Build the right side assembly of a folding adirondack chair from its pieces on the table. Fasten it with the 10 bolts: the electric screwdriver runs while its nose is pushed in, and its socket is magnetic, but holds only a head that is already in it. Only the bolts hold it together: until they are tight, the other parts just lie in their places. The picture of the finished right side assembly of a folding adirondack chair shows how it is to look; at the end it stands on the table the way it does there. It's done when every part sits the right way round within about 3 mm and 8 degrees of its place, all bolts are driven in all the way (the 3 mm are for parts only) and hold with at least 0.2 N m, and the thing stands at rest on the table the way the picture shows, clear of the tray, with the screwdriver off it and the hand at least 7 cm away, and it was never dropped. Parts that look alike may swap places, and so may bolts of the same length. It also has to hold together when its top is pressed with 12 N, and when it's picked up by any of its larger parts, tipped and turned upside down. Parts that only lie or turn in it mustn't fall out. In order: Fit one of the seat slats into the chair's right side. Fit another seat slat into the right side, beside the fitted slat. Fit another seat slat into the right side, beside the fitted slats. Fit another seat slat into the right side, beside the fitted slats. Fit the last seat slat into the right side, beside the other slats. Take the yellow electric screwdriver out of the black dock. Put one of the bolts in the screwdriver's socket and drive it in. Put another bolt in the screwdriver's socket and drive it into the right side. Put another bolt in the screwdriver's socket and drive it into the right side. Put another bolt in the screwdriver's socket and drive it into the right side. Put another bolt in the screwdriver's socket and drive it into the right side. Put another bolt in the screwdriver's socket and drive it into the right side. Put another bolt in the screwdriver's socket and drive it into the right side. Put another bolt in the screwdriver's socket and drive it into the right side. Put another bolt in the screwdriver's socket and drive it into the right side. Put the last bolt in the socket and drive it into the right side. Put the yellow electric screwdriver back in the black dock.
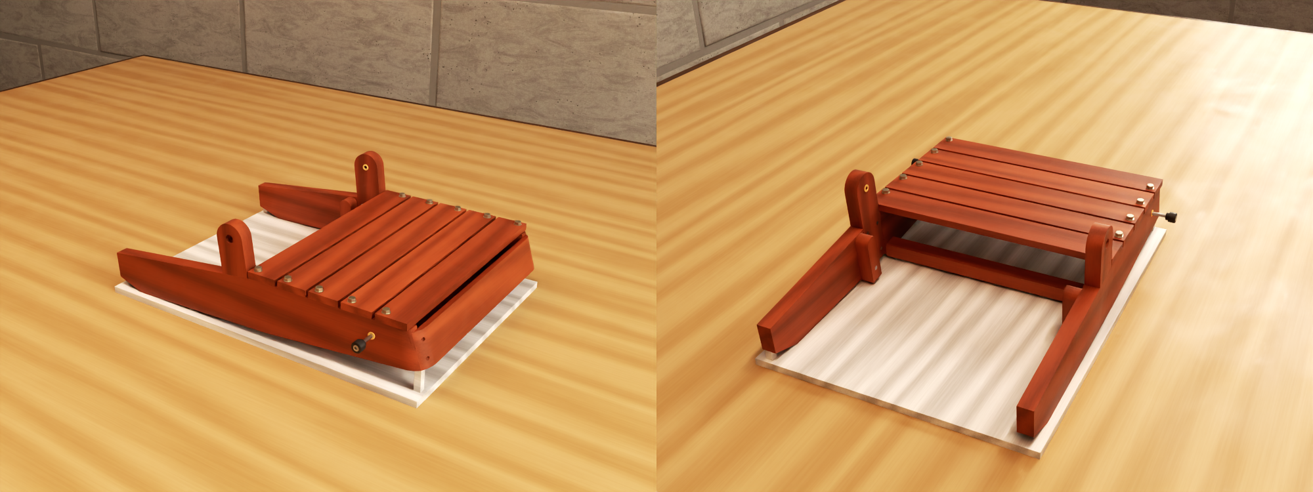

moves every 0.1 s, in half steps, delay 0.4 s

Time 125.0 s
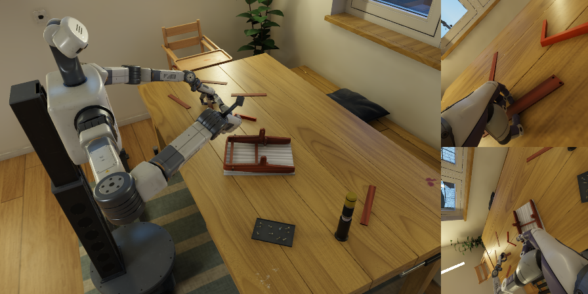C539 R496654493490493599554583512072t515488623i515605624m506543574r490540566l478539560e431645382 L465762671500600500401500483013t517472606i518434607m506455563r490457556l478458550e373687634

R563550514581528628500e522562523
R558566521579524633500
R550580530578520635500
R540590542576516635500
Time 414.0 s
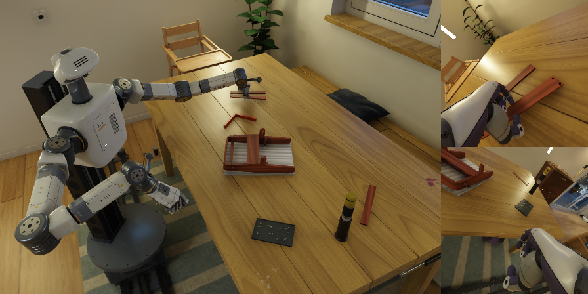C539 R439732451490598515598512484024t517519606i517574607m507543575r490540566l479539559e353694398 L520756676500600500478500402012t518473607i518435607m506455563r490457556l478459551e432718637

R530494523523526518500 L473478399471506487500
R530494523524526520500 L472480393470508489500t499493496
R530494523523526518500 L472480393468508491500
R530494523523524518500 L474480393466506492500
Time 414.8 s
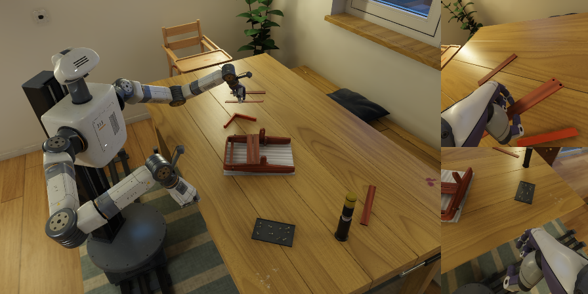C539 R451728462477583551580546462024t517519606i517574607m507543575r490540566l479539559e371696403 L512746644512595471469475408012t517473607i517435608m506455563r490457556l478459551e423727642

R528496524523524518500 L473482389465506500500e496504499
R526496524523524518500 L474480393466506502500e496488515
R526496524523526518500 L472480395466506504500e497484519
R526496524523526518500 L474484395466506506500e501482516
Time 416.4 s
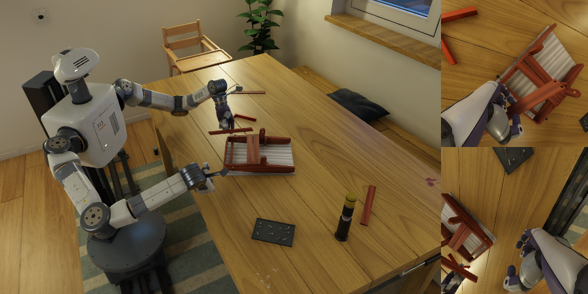C539 R473723484504522597514596478024t517519606i517574607m507543575r490540566l479539559e390705416 L492731555495541409470412462012t517472607i518435608m506455563r490457556l478459551e428735628

R517498519518518513500 L475482391480508524500
R513498514514514510500 L475482391482508525500
R508498509509510507500 L478482392484508525500
L482486404486508523500
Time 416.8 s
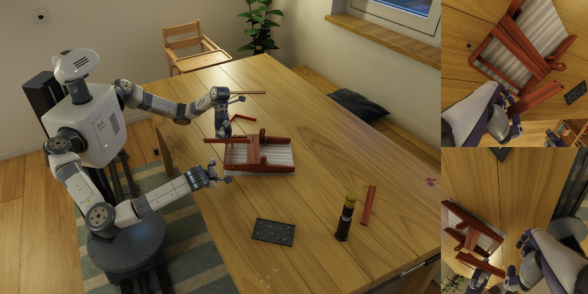C539 R479722490519507598498600493024t517519606i517574607m507543575r490540566l479539559e392707418 L487727533485524404482404479012t517472607i518435608m506455563r490457556l478459551e433738613

R500500502 L483490414487508520500
L487494437491506516500e505490459
L491494461494504511500
L497496482
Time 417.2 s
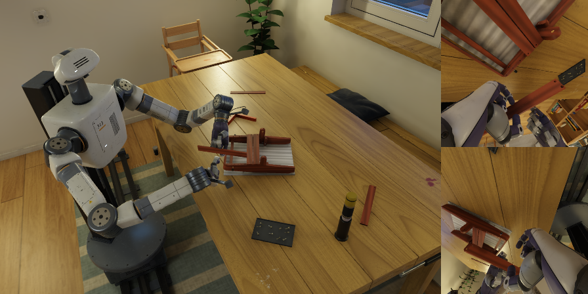C539 R482721492527500596492600502024t517519606i517574607m507543575r490540566l479539559e393710420 L482722511477509403498400492012t517472607i518435608m506455563r490457556l478459551e436739597

L499500494
hold
Lt500494497
hold
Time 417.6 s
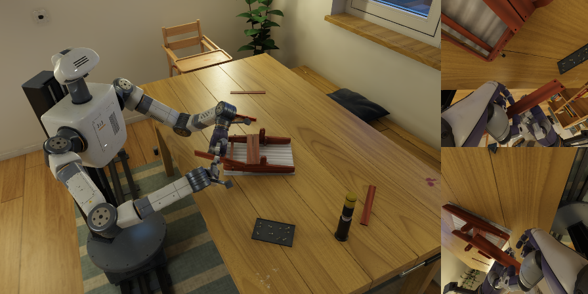C539 R482721492527500596492600502024t517519606i517574607m507543575r490540566l479539559e393709420 L480721500472500404508400497012t517472607i518435608m506455563r490457556l478459551e438737588

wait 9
Li502510495
hold
Li501510495
hold
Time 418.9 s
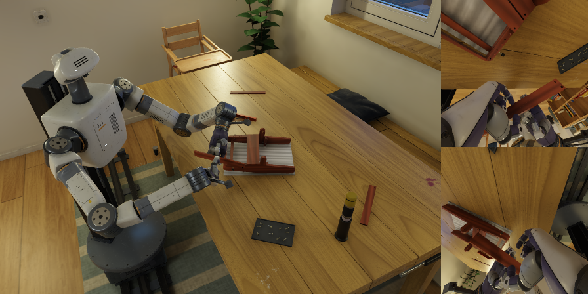C539 R482721492527500596492600502024t517519606i517574607m507543575r490540566l479539559e393710420 L480721499472500404508400497012t517472607i518435608m506455563r490457556l478459551e438737587

hold
hold
hold
hold
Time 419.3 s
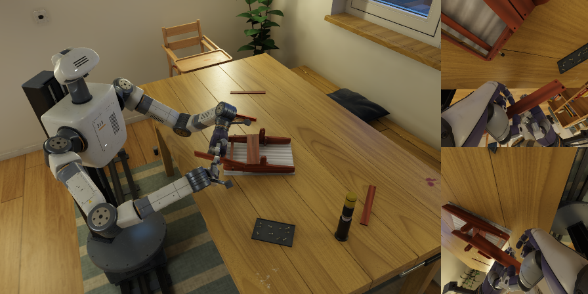C539 R482721492527500596492600502024t517519606i517574607m507543575r490540566l479539559e393710420 L480721499472500404508400497012t517472607i518435608m506455563r490457556l478459551e438737587

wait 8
Lt499494496
hold
hold
hold
hold
hold
hold
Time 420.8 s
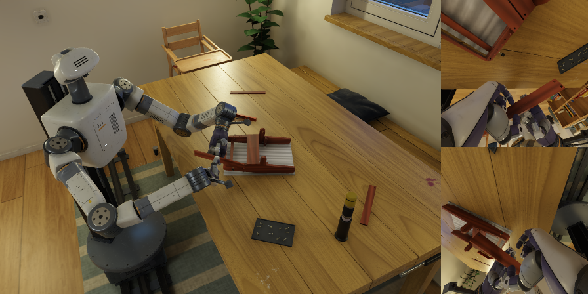C539 R482721492527500596492600502024t517519606i517574607m507543575r490540566l479539559e393710420 L480721499472500404508400497012t517472607i517435608m506455563r490457556l478459551e438737587

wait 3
R500500502
R503500506500502500500
R504500510500504500500 Lt499494497
R507498515498508500500
R508498521498510500500
R511498527498510500500
R511498529500510498500
R511498529500508498500
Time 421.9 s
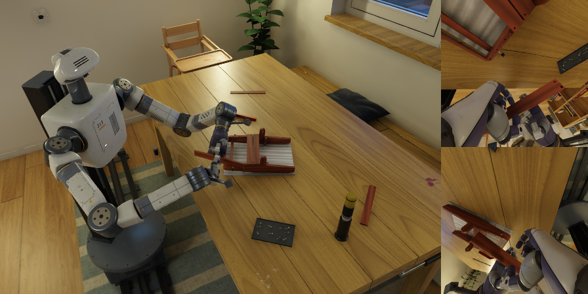C539 R482721493529500596492600502024t517519606i517574607m507543575r490540566l479539559e393710420 L480721499472500404508400497012t516473607i517435608m506455563r490457556l478459551e438737587

R509500527
R505500519
hold
R502500502
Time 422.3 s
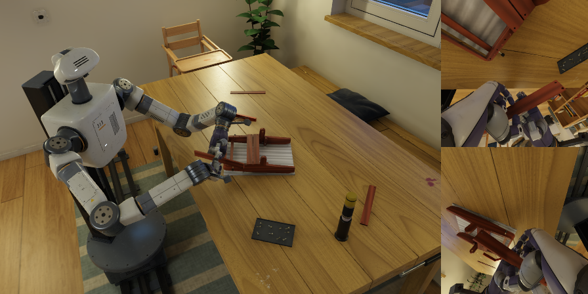C539 R485720499536501593493600502024t517519606i517574607m507543575r490540566l479539559e394709421 L480721499472500404508400497012t516473607i517435608m506455563r490457556l478459551e438737587

Rt500502500i500498500
Rt500501500m500500499
Rt500504499i500496499m500500498r500500499l500500499
Rt500507498i501494498m500500497r500500497l500500497
Rt500508498i501492498m500500497
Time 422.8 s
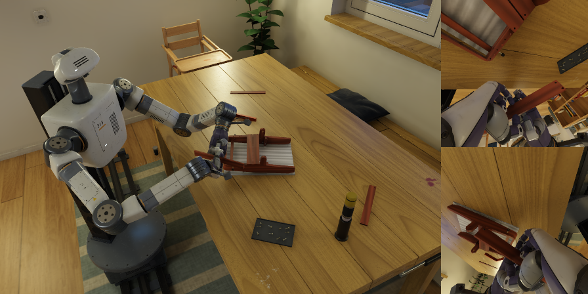C539 R486721502537501593493600502024t517519606i517574607m507543575r490540566l479539559e396710423 L480721499472500404508400497012t516473607i517435608m506455563r490457556l478459551e438737587

Rt501506499m500500497r500500497l501500497
Rm500500497r500500497l501501498
Rt500503500m500500497l500500498
Rt500504499i500496499m500500497r500500497l500500498
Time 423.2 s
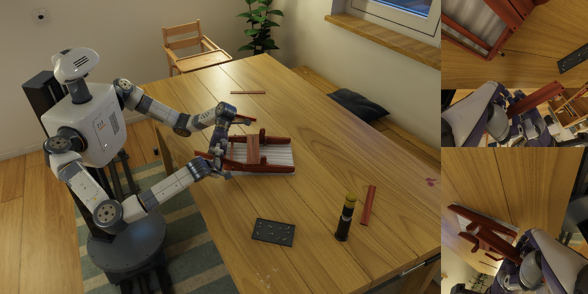C539 R486720502536501593493600502018t517523606i517570606m507543573r490540565l479539558e396709423 L480721499472500404508400497012t516473607i517435608m506455563r490457556l478459551e438737587

Rt501506499i501494499m500500497l500500498
Ri501493499m500500497r500501497l500501498
Rt501507498i501493498m500500497 Lt501494496
Ri501493498l500501499
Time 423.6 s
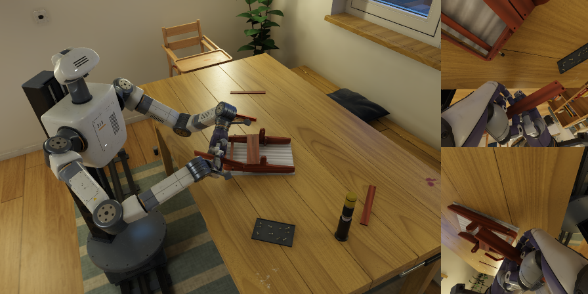C539 R486720502536501593493600502012t517528605i518566606m507544568r490540561l479539555e396710423 L480721499472500404508400497012t516473607i517435608m506455563r490457556l478459551e438737587

R500500500m500501498r499501498l500501499
hold
Ri501492497m500501499r499501499
Rr500502499l499501499
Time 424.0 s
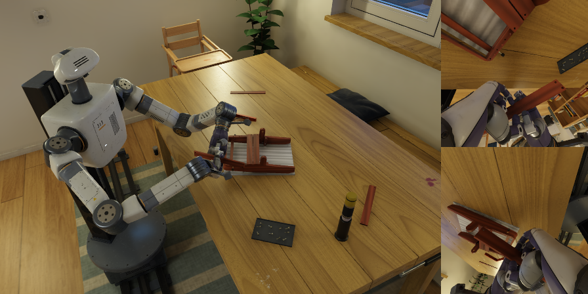C539 R486721502536501593493600502011t517529606i518566607m507544565r491541558l479540552e396710423 L480721499472500404508400497012t516473607i517435608m506455563r490457556l478459551e438737587

Lt500495497i502508496
Lt500498499i501503499
Lt500501500i500499500
Lt500503500i499497500
Rt500507498 Lt500506501i499495500
Lt498510501i498489500m500501505r500502503l500501503
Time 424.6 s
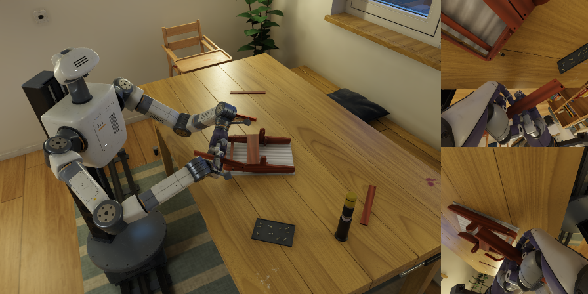C539 R486721502536501593493600502011t518529606i517566607m507545563r490543556l478542551e396710423 L480721499472500404508400497012t517473607i518435608m506455563r490457556l478459551e438737587

Lm500501506r500502506
Lt499504499m500500506r500502506l501503504
Lt501501499m500500506r500500503l501501504
Lm500500505r500500502l500501504
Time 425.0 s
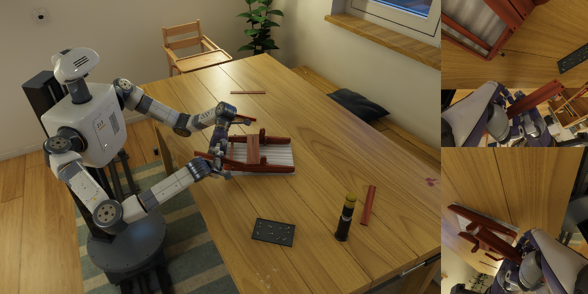C539 R486721502536501593493600502011t517529606i517565607m507545563r490543556l478542551e396710423 L480721499472500404508400497017t516476607i517433608m506455563r490457556l478459551e438737587

Lm500500504r500500502
Lm500500502r500500502l500500502
Lr500500502
L500500502r500500502
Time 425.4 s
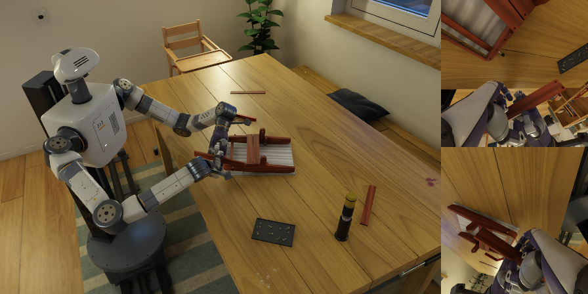C539 R486721502536501593493600502011t517529606i517565607m507545563r490543556l478542551e396710423 L480721499472500404508400497028t515483607i516423608m506456570r490460562l479461556e438737587

L501500508
L503500516
L506500523l500500501
L507500531
L510500535
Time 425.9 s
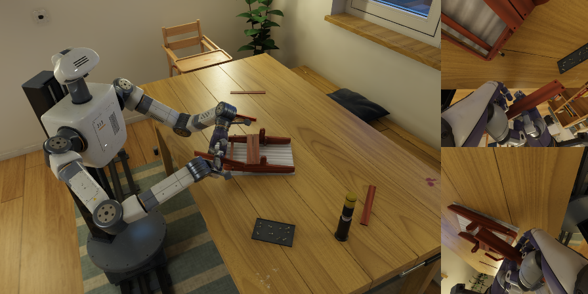C539 R486721502536501593493600502011t517529606i517565607m507545563r490543556l478542551e396710423 L480721499472500404508400497028t516483607i516423608m506456574r490460565l479461559e438737587

L510500535
L509500529
L506500521
L504500513
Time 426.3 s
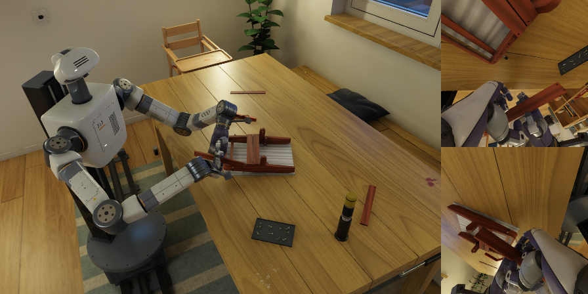C539 R486721502536501593493600502011t517529606i517565607m507545563r490543556l478542551e396710423 L481721503472500404508400497028t516483607i516423608m506456574r490460566l478461560e438737590

hold
L500500502
hold
hold
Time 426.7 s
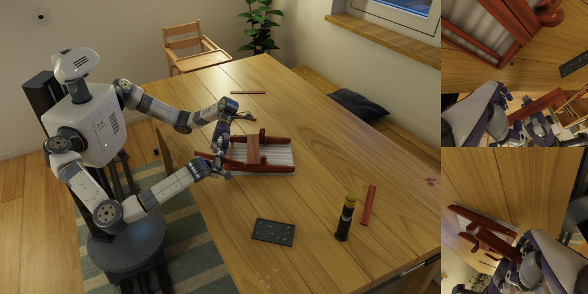C539 R486721502536501593493600502011t517529606i517565607m507545563r490543556l478542551e396710423 L482721509472500404508400497028t516483607i516423608m506456574r490460566l478461560e437737593

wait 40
R500496500 L500494500e501492506
R500484500 L500484500
R500470500e500466498 L500470502e501468504
R498456500e500452498 L500458500e498454502
R500444500e498438500 L500444500e496438503
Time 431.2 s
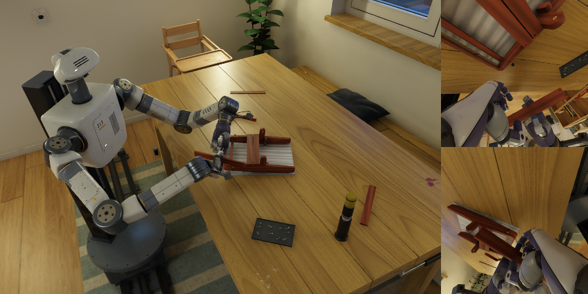C539 R486721502536501593493600502011t517529606i517565607m507545563r490543556l478542551e396710423 L483721510472500404508400497028t516483607i516423608m506456574r490460566l478461560e438737594

R498438500t500507498e498436502 L498438500e496434501
R500430500e498428502 L500430500e496426499
R500428500e499424504 L500428500e493420497
R500426500t500507497e497424507 L500426500e489416498
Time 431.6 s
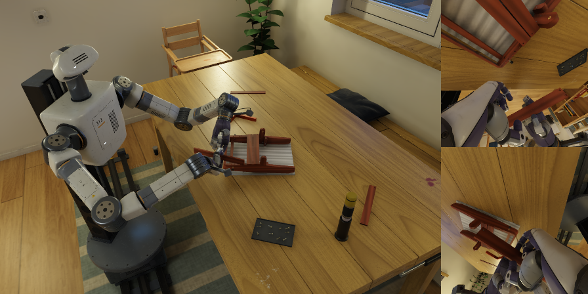C539 R486715502536501593493600502011t517529606i517565607m507545563r490543556l478542551e396704422 L483715510472500404508400497028t516483607i516423608m506456574r490460566l478461560e438732595

R500430500e495428509 L500432500e485416496
R500436500e495434509 L500436500e481420497
R500448500e494444511 L500448500e477428496
R500462500e494456511 L500460500e475438496
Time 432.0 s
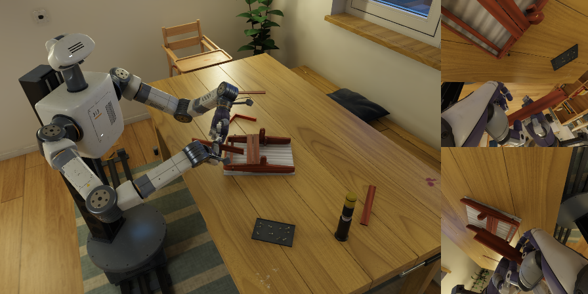C539 R486702502536501593493600501011t516529606i518565607m507545563r490543556l478542551e396690422 L483702510472500404508400497028t516483607i516423608m506456574r490460566l478461560e440720595

R500474500e494470511 L500474500e475452494
Re494484511 Le477468496
Le481482497
Rt501507498e497500505
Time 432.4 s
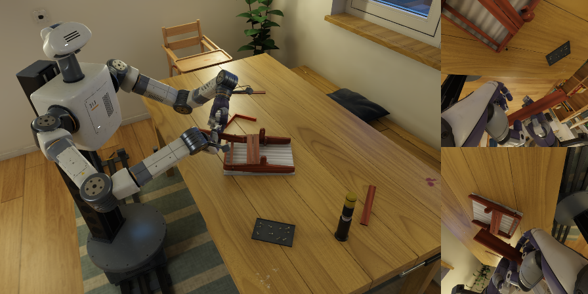C539 R486689502536501593493600501011t516529606i517565607m507545563r490543556l478542551e397678421 L483689510472500404508400497028t516483607i516423608m506456574r490460566l478461560e441708595

hold
hold
Rt501507497
hold
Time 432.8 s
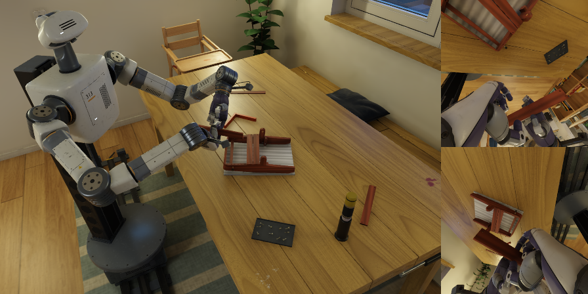C539 R486685502536501593493600502011t516529606i517565607m507545563r490543556l478542551e396674422 L483685510472500404508400497028t516483607i516423608m506456574r490460566l478461560e438702595

B500500501
B501498507
B504495516
L500500500 B507492526
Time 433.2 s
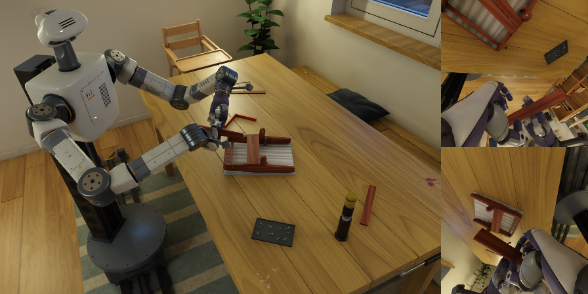C539 R486686502536501593493600502011t516529606i517565607m507545563r490543556l478542551e396674423 L483686510472500404508400497028t516483607i516423608m506456574r490460566l478461560e438702595

B509489536
B510486545
B512483553
B513481560
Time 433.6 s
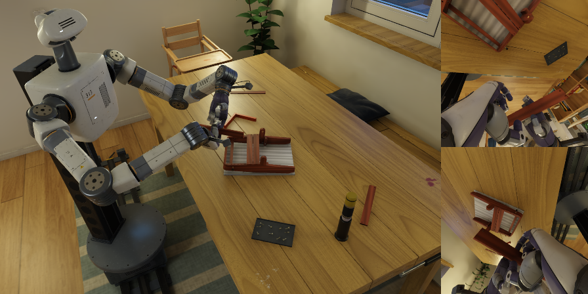C539 R487685504535501594493600501011t516529606i517565607m507545563r490543556l478542551e399674423 L483685512474500403508400498028t516483607i516423608m506456574r490460566l478461560e437702596

B514477567
B514474573
B514471577
B514469581
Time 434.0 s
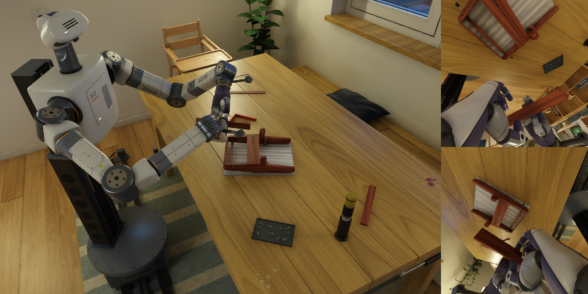C539 R493685516523501597493600500011t516529606i517565607m507545563r490543556l478542551e415674425 L488685524487500401508400499028t516483607i516423608m506456574r490460566l478461560e432702601

B512467583
B510466584
B508465584
B505465583
